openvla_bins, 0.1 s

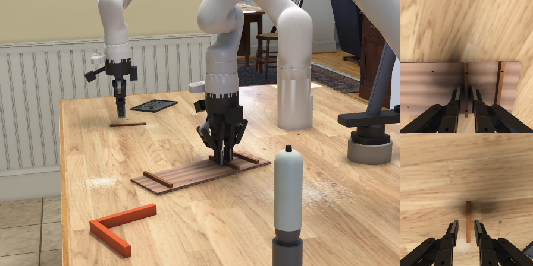R -229 -72 1757, 3 96 26, -12 -26 96, 30. L 54 47 1379, 3 96 27, 81 -18 55, 17. Camera 450, -3 -96 -27

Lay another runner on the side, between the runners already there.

126 130 128 128 128 128 90 128 128 128 128 128 128 51
